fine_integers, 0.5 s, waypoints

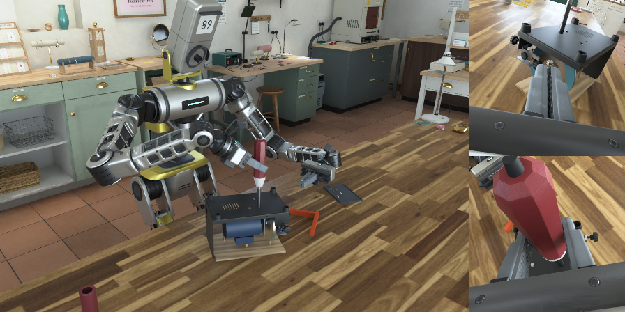R 503 -64 1048, 30 77 -56, 93 -37 0, 34. L 502 146 923, 15 -98 -9, -99 -15 0, 2. Base. Camera 1279 -859 1531, -69 62 -38, 67 75 0
50297,-6396,104849,-19784,-13450,-10428,3357,50232,14606,92298,13928,-11939,12714,231,0,0,0

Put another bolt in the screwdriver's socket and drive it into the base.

50392,-6371,104556,-19822,-13466,-10394,2355,50360,14247,92288,13958,-11906,12754,447,-3,1,0
